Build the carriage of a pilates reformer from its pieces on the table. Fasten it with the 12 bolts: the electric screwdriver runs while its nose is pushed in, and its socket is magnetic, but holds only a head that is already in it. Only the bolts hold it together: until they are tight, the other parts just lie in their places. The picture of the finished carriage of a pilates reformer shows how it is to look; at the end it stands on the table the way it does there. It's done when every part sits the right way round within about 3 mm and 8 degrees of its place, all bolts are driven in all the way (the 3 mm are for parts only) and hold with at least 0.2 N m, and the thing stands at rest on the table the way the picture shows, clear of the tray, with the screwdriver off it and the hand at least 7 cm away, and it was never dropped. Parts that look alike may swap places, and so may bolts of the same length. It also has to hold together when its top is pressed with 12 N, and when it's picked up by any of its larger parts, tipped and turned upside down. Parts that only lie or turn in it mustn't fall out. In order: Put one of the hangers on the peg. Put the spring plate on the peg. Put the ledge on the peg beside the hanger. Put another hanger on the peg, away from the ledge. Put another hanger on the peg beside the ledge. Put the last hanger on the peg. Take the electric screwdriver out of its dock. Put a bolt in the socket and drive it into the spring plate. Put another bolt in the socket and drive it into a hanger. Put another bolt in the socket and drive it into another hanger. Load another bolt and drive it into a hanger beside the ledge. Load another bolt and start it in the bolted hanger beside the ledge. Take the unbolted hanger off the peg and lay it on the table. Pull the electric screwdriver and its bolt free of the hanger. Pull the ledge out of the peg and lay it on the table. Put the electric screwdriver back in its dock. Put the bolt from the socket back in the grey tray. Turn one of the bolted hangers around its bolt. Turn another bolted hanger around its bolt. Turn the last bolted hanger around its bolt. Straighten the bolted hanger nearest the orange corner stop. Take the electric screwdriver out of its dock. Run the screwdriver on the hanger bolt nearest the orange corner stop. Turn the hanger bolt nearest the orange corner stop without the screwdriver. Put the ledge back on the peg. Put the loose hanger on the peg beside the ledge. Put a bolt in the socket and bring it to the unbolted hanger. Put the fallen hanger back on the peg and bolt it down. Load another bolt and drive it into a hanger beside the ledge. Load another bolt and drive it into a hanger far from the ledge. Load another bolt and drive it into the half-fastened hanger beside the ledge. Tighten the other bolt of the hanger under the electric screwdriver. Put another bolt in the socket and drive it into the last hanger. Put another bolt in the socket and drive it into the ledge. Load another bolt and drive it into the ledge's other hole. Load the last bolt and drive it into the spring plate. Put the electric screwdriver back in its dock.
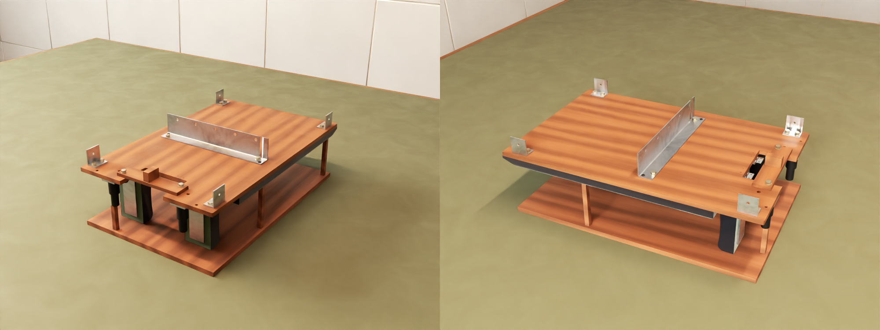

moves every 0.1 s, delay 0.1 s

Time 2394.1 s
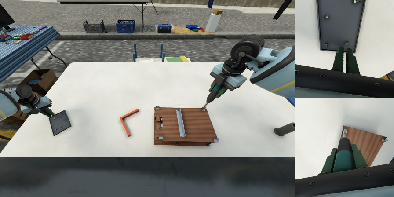C552 R579595333501600500544500410033e625557275 L349644332501600500415501447007e365565260

R501499500
R501501500
R501506500500501500500
R500507500
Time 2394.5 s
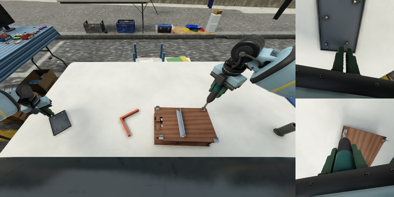C552 R579595333501600500543500410033e625557274 L349644332501600500415501447007e365565260

R500501500
R500496500
R500497500
hold
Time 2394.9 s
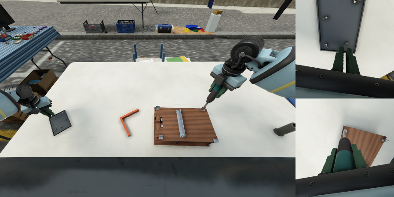C552 R579596334501600500543500410033e625557275 L349644332501600500415501447007e365565260

R500498500
hold
hold
hold
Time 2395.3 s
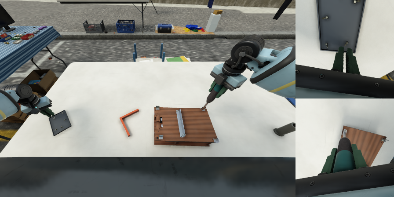C552 R579595333501600500543500410033e625557275 L349644332501600500415501447007e365565260

hold
hold
hold
R500500500500501499500
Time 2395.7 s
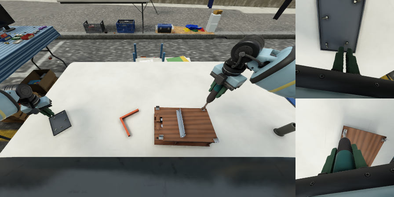C552 R579595333501600500543500410033e625557275 L349644332501600500415501447007e365565260

R500505500
R501507500
R501502500
R501496500
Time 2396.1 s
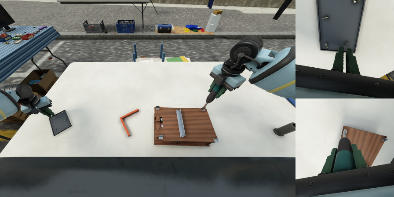C552 R579596334501600500542500409033e625558275 L349644332501600500415501447007e365565261

hold
hold
R500498500501501499500
hold
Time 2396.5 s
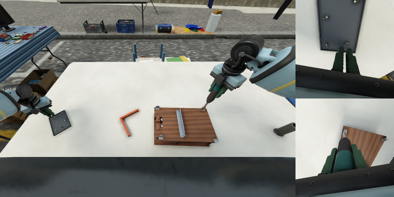C552 R579595333501600500542500409033e625557275 L349644332501600500415501447007e365565260

hold
hold
hold
hold
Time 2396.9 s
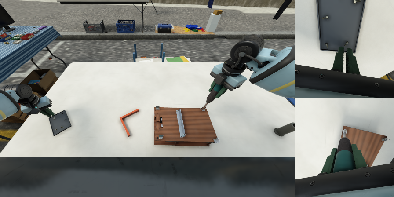C552 R579595333501600500541500409033e625557275 L349644332501600500415501447007e365565260

hold
R501500500
R500504500
R500508500
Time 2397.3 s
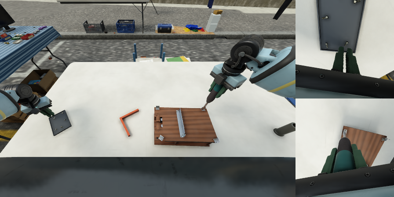C552 R579595333501600500541500409033e625557275 L349644332501600500415501447007e365565260

R501504500
R501497500500501500500
R501497500
R500498500
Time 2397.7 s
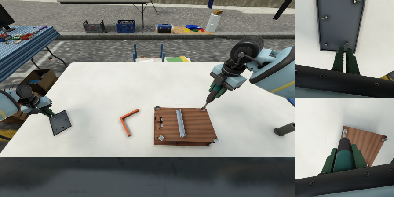C552 R579596334501600500540500409033e625558275 L349644332501600500415501447007e365565261

hold
hold
hold
hold
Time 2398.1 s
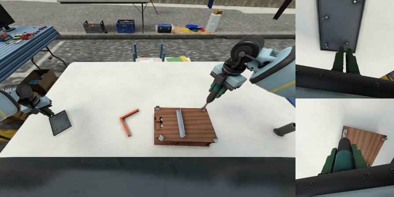C552 R579595333501600500540500409033e625557275 L349644332501600500415501447007e365565260

hold
hold
hold
hold
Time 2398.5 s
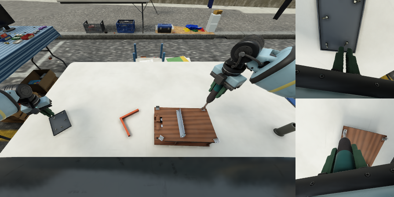C552 R579595333501600500540500409033e625557275 L349644332501600500415501447007e365565260

R500503500
R500508500
R500505500
R501498500
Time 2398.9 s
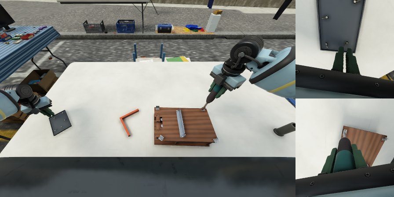C552 R579596333501600500540500409033e625558275 L349644332501600500415501447007e365565260

R501497500500501499500
hold
hold
hold
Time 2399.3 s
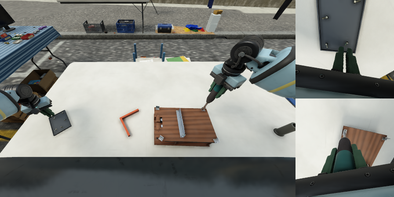C552 R579595333501600500540500408033e625558275 L349644332501600500415501447007e365565260

hold
hold
hold
hold
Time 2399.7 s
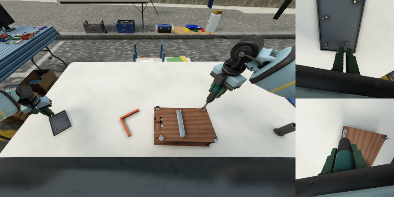C552 R579595333501600500540500408033e625558275 L349644332501600500415501447007e365565260

hold
hold
hold
hold
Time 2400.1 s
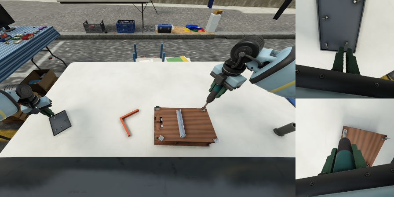C552 R579595333501600500540500408033e625558275 L349644332501600500415501447007e365565260

hold
hold
hold
hold
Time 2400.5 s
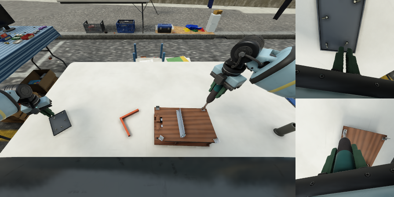C552 R579595333501600500540500408033e625558275 L349644332501600500415501447007e365565260

hold
hold
hold
hold
